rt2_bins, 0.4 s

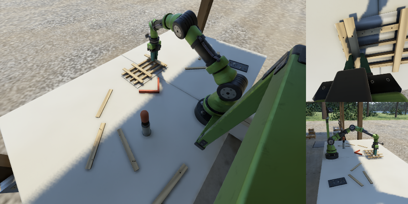R 540 -136 817, -1 -1 -100, 3 100 -1, 22. Camera 29 445 1297, 40 -44 -80, -74 -67 0

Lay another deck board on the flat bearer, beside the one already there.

0 129 128 125 128 128 128 221
